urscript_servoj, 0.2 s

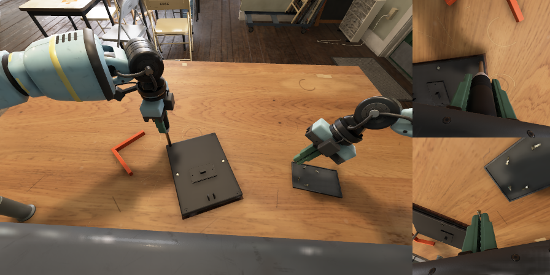R joints 117 63 -111 106 -69 58 68, 449 -261 97, -8 45 -89, -59 -74 -32, 2. L joints 115 33 -96 96 -91 84 -27, 522 153 145, 0 0 -100, 100 0 0, 31. Torso joints 418. Base. Head 3 54. Camera 180 4 556, 59 3 -81, 5 -100 0
servoj([2.0363, 1.0920, -1.9315, 1.8532, -1.2054, 1.0047, 1.1799]) # right
rq_move(250) # right
servoj([2.0103, 0.5810, -1.6778, 1.6711, -1.5855, 1.4626, -0.4786]) # left
rq_move(184) # left
set_torso([0.418])
set_base([0.000, 0.000, 0.0000])
set_head([0.0509, 0.9412])

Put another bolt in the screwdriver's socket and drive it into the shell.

servoj([1.9606, 1.0997, -1.8587, 1.8183, -1.1039, 0.9906, 0.8393]) # right
rq_move(245) # right
servoj([2.0030, 0.5805, -1.6812, 1.6674, -1.5893, 1.4554, -0.4818]) # left
rq_move(253) # left
set_base([0.000, 0.000, 0.0001])
